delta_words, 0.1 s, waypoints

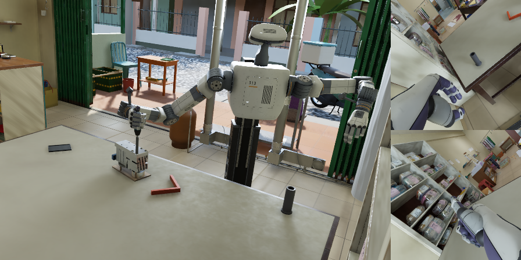R -154 465 1405, 93 0 -38, -38 -6 -92, 0, tips 64 96 79, 22 37 70, 5 33 66, -11 35 71, -28 43 76. L 734 494 1417, 0 100 0, 56 0 83, 16, tips 15 -31 124, 23 -62 125, 6 -62 125, -10 -40 66, -21 -39 60. Base. Camera 778, 3 34 94, 100 -9 0

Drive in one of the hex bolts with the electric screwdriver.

R left 2 down 5 tipright 1t500501500i500501496m500502495r500501497l500501499 L left 1 near 1 tipaway 0 open 1t500501500i500500500m500500500r500500500l500500500 B500500500
